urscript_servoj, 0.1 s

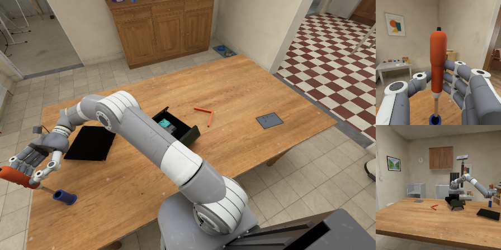R joints -28 63 13 63 16 135 -86, 402 534 251, -87 49 1, 49 87 0, 23, tips 0 -26 175, 30 20 177, 0 20 178, -30 20 178. Torso joints 672. Base. Camera 8 125 775, 56 -26 -79, -42 -91 0
servoj([-0.4820, 1.1029, 0.2218, 1.0940, 0.2725, 2.3527, -1.4969])
rq_move(217)
set_thumb([0.000, -0.026, 0.175])
set_index([0.030, 0.020, 0.177])
set_middle([0.000, 0.020, 0.178])
set_ring([-0.030, 0.020, 0.178])
set_torso([0.672])
set_base([0.000, 0.000, 0.0000])

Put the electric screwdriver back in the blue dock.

servoj([-0.4959, 1.1153, 0.1981, 1.0916, 0.2781, 2.3614, -1.5100])
rq_move(242)
set_thumb([0.000, -0.004, 0.167])
set_index([0.030, 0.009, 0.174])
set_middle([0.000, 0.007, 0.173])
set_ring([-0.030, 0.008, 0.173])
set_torso([0.670])
set_base([0.000, 0.000, -0.0004])
